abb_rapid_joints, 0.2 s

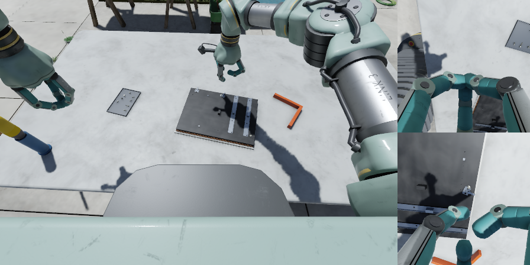R joints 95 9 -114 52 -97 89 -130, 637 -98 890, -1 0 -100, 80 -60 -1, 10, tips 0 0 146, 17 10 108, -17 10 109. L joints 111 69 -97 121 -118 119 42, 386 346 1030, 0 0 -100, 87 49 0, 0, tips 0 6 143, 3 -1 141, -5 0 141. Torso joints 349. Base. Head 0 59. Camera 95 2 1368, 52 0 -86, 0 -100 0
T_ROB_R: MoveAbsJ [94.9,9.2,-114.3,51.7,-97.2,89.2,-130.4], vmax, fine, tool0;
T_ROB_R: g_MoveTo 10.0;
T_ROB_R: Set_thumb [0.0,0.1,146.5];
T_ROB_R: Set_index [16.9,10.0,107.9];
T_ROB_R: Set_middle [-16.6,9.9,108.8];
T_ROB_L: MoveAbsJ [111.1,68.7,-96.8,121.3,-117.7,119.4,41.7], vmax, fine, tool0;
T_ROB_L: g_MoveTo 0.0;
T_ROB_L: Set_thumb [0.0,6.4,142.9];
T_ROB_L: Set_index [2.8,-0.6,140.7];
T_ROB_L: Set_middle [-4.5,0.0,141.1];
Set_torso [349.2];
Set_base [0.0,0.0,0.0];
Set_head [0.0,58.5];

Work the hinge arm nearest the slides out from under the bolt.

T_ROB_R: MoveAbsJ [90.8,6.5,-114.7,44.6,-96.9,87.7,-139.6], vmax, fine, tool0;
T_ROB_R: g_MoveTo 9.9;
T_ROB_R: Set_thumb [0.0,-0.5,146.6];
T_ROB_R: Set_index [17.0,10.0,107.8];
T_ROB_R: Set_middle [-16.5,9.9,108.7];
T_ROB_L: g_MoveTo 7.3;
T_ROB_L: Set_thumb [0.0,-5.9,135.3];
T_ROB_L: Set_index [-12.4,7.2,129.5];
T_ROB_L: Set_middle [12.3,6.4,129.7];
Set_base [0.0,0.1,0.0];
